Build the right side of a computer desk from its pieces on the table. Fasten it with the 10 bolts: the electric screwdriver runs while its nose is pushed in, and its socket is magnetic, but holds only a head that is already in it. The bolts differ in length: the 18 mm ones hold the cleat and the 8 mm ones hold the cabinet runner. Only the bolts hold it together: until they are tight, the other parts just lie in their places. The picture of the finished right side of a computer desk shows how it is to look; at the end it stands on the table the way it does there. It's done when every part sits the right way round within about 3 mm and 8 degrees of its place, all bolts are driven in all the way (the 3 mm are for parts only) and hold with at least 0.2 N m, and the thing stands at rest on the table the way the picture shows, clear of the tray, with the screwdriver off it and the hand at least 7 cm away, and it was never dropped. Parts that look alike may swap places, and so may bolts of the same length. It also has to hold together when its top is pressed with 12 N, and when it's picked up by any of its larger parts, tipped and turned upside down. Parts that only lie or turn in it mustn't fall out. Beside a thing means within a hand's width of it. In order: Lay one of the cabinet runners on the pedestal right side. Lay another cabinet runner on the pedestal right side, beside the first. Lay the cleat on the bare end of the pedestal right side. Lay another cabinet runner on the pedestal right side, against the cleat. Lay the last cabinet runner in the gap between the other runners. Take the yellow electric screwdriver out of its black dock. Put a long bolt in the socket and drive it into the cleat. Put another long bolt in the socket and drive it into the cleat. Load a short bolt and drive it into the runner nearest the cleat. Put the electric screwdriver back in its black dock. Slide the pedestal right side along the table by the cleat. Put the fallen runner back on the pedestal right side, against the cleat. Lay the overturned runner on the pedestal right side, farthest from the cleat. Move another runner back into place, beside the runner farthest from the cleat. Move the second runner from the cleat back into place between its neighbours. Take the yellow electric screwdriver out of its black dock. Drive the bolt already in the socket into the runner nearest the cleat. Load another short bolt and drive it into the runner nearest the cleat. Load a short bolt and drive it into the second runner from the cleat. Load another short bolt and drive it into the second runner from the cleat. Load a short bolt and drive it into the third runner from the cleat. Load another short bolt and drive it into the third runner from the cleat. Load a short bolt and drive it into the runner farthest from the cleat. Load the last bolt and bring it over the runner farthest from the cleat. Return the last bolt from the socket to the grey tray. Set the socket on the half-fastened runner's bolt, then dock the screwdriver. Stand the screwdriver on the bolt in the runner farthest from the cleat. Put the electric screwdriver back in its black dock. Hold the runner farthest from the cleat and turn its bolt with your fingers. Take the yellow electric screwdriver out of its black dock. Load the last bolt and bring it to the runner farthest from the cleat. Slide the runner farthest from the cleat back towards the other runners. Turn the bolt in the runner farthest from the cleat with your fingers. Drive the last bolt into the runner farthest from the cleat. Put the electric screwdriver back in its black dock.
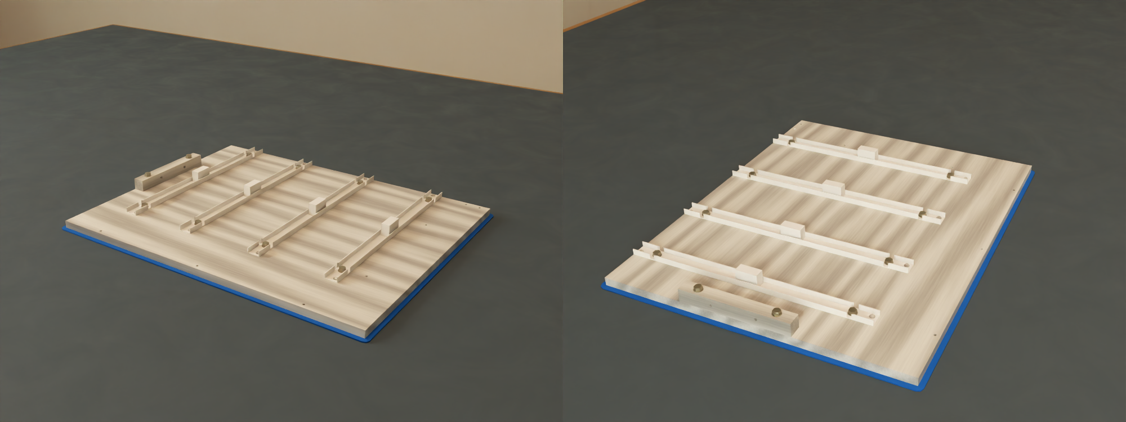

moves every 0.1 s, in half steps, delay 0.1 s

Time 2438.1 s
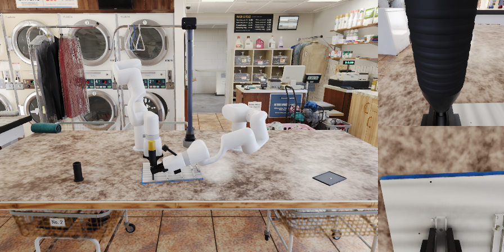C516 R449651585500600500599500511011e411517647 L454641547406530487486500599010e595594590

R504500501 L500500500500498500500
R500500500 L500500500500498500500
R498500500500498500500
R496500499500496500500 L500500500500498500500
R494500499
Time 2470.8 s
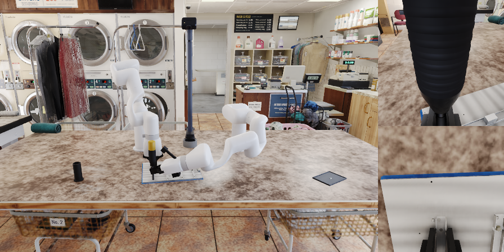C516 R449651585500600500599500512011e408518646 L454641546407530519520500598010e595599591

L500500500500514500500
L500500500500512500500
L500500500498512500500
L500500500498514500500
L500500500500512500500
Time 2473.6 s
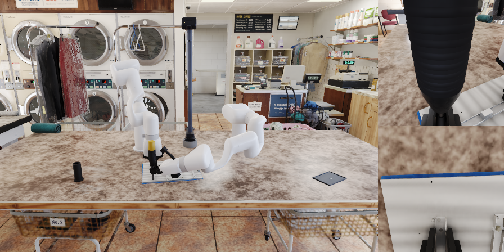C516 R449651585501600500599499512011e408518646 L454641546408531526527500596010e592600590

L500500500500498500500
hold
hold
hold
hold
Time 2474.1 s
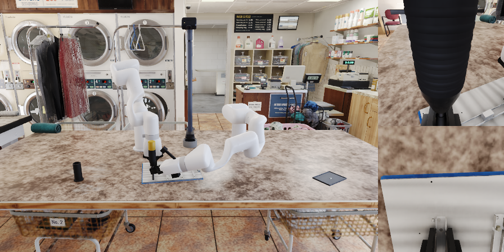C516 R449651585501600500599499512011e408518646 L454641546408531525526500597010e593600590

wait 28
L500500500500498500500
R504500501500502500500
R506500501
R508500502500502500500
R508500502500502500500 L500500500500498500500
hold
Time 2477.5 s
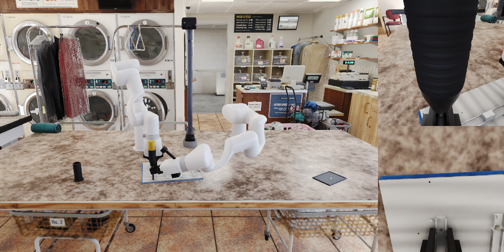C516 R449651585500600500599500511011e409518646 L454641546408531524525500597010e593599590

hold
R501500502
R498500501500498500500
R496500501500496500500
R494500500
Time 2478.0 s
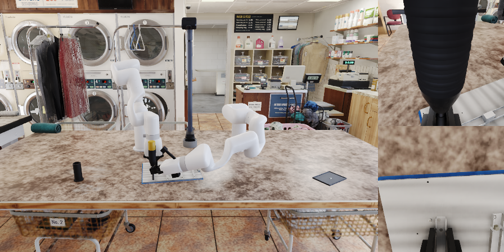C516 R449651585500600500599500511011e409517646 L454641546408531523525500597010e593599590

R494500500
R494500500500498500500
L500500500500498500500
hold
R498500500 L500500500500498500500
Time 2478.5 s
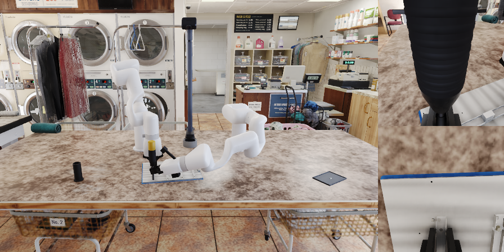C516 R449651585501600500599499512011e408518647 L454641546408531523524500597010e593599591

R500500500502502500500 L500500500500498500500
R502500500
R506500501500502500500 L500500500500498500500
R508500502500502500500
R510500502500502500500
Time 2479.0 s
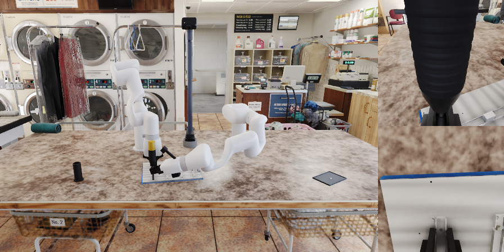C516 R449651585500600500599500512011e408518646 L454641546407531521522500597010e594599591

hold
hold
R501500502
R500500502
R496500501500496500500
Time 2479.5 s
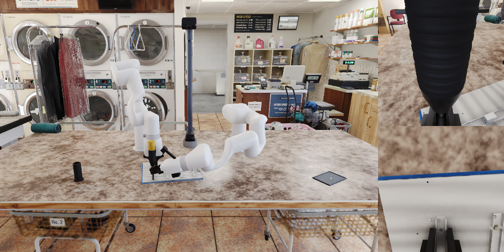C516 R450651585500600500599500510011e409517646 L454641546407531521522500598010e594599591

R494500500
R494500500500496500500
R494500500 L500500500500498500500
hold
L500500500500498500500
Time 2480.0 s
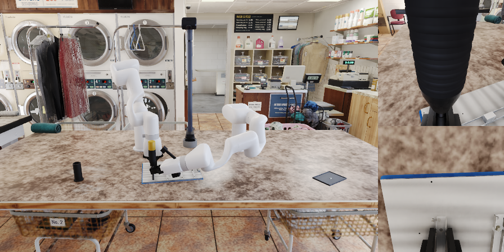C516 R449651585501600500599499513011e408518647 L454641546407531520521500598010e594599591

R498500500
R500500500502502500500 L500500500500498500500
R504500501
R506500501500502500500
R508500502500502500500 L500500500500498500500
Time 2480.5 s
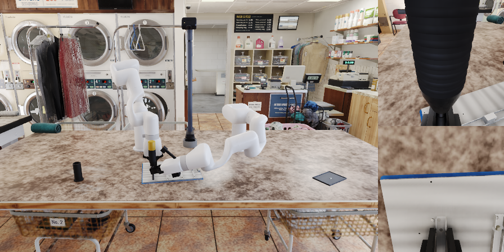C516 R449651585500600500599499512011e408518646 L454641546407531519520500598010e594599591

R510500502500502500500
hold
hold
R501500502
R498500501
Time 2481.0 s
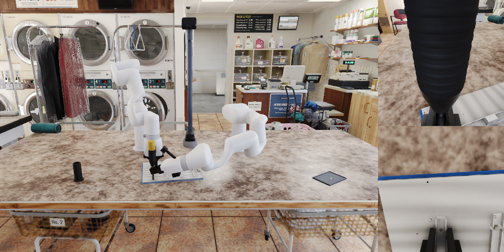C516 R450651585500600500599500510011e409518646 L454641546407531518519500598010e594599591

R496500501500496500500
R494500500500496500500
R494500500
R494500500500498500500
L500500500500498500500
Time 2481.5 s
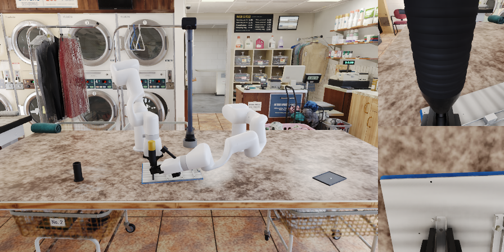C516 R449651585501600500599500512011e408518646 L454641546407531518519500598010e594599591

hold
R498500500 L500500500500498500500
R500500500501502502500 L500500500500498500500
R504500501
R506500501500502500500 L500500500500498500500
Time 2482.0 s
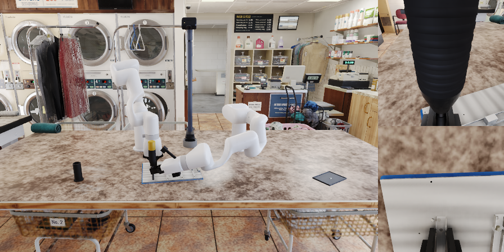C516 R449651585500600500599500512011e408518646 L454641546406531517517500598010e595599591

R508500502
R510500502500502500500
hold
hold
R501500502500498498500
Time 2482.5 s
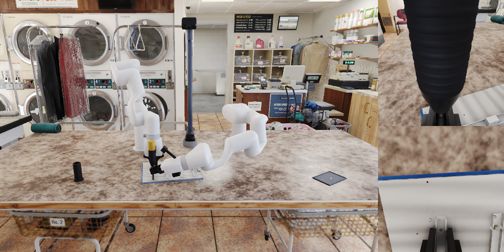C516 R450651585499600500599501510011e409517646 L454641546406531516517500599010e595599591

R498500501
R496500501500496498500
R494500499
R494500499500498500500 L500500500500498500500
R494500499
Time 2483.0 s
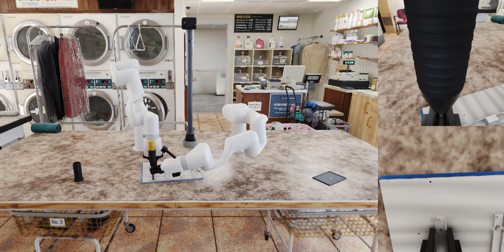C516 R449651585501600500599499512011e408518646 L454641546406531516517500599010e595599591

hold
hold
R496500499 L500500500500498500500
R500500500
R502500500500502502500 L500500500500498500500
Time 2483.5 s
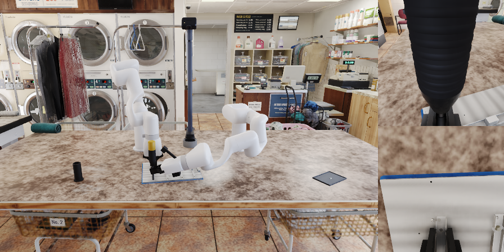C516 R449651585501600500599499512011e408518646 L454641546406531514515500599010e595599591

R506500501
R508500502500502500500
R510500502 L500500500500498500500
hold
R504500501500500498500
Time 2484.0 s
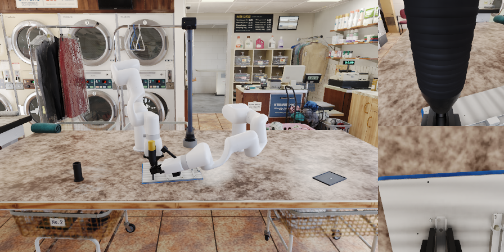C516 R450651585500600500599500510011e409517646 L454641546406531513514500599010e595598591

R502500500500498498500
R498500500
R496500501500496500500
R492500500
R494500500500498500500
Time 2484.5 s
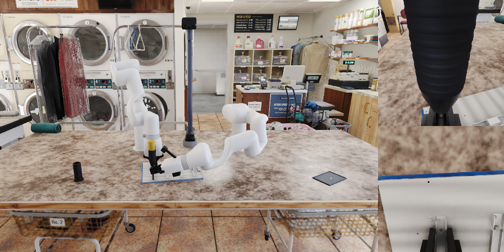C516 R449651585500600500599500512011e408518646 L454641546406531513514500599010e595598591

R494500500
L500500500500498500500
hold
R494500499501498502500
hold
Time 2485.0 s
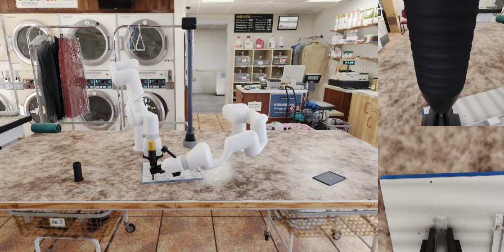C516 R449651585501600499599499512011e408518646 L454641546406531512513500599010e595598591

hold
hold
hold
hold
hold
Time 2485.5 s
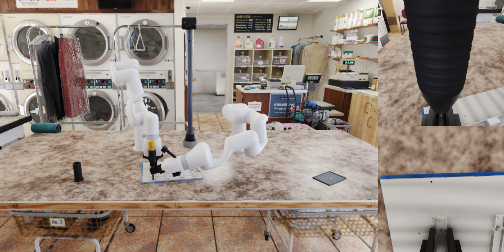C516 R449651585501600500599499513011e408518646 L454641546406531512513500599010e595598591

hold
hold
hold
hold
hold
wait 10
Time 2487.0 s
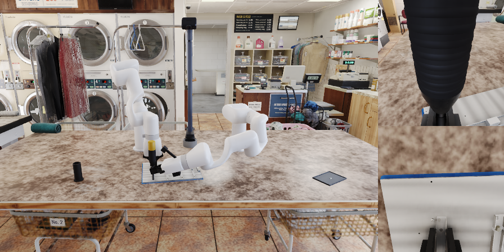C516 R449651585501600500599499513011e408518646 L454641546406531512513500599010e595598591

hold
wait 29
R496500501500500500500 L500500500500498500500
R500500502500502500500
R502500500
R506500501500502502500 L500500500500498500500
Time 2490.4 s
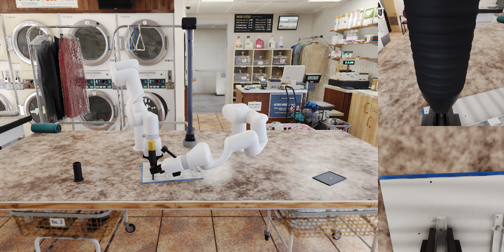C516 R449651585501600500599499512011e408518646 L454641546406531511512500599010e596598591

R508500502
R510498502500502500500
hold
hold
R501500502
